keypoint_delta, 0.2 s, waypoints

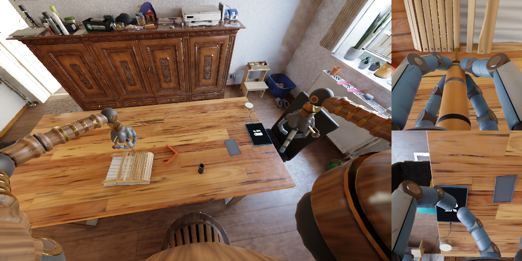R 554 674 491, 1 100 1, -80 0 59, 9, tips 0 -15 163, 146 0 158, 0 14 163, -146 0 158. L -455 812 505, 2 100 -2, -68 0 -74, 23, tips 0 21 179, 23 0 179, 0 -22 179, -20 0 178. Base. Camera 992, 0 79 61, 100 0 0

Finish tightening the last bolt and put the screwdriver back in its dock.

R500500500503500497496500503t500500500i500500500m500500500r500500500 L501502500509500511489500489t501478487i468500479m502532479r529502481 B500500500
